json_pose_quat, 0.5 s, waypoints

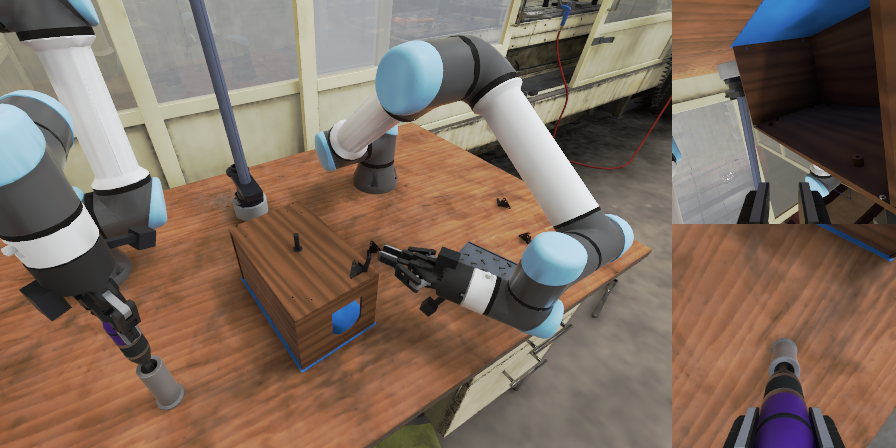R 464 -315 989, 0 0 -100, 87 50 0, 34. L 493 151 908, -85 -52 6, 52 -83 21, 20. Camera 861 -183 1394, -67 38 -64, 50 87 -2
{"right": {"position": [0.464, -0.315, 0.989], "rotation": [0.001, -0.500, -0.866, 0.000], "gripper": 0.034}, "left": {"position": [0.493, 0.151, 0.908], "rotation": [0.270, 0.677, 0.115, -0.675], "gripper": 0.020}}

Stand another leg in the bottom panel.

{"right": {"position": [0.464, -0.315, 0.990], "rotation": [0.000, -0.500, -0.866, -0.001], "gripper": 0.024}, "left": {"position": [0.412, 0.170, 0.869], "rotation": [0.145, 0.828, -0.039, -0.540]}}
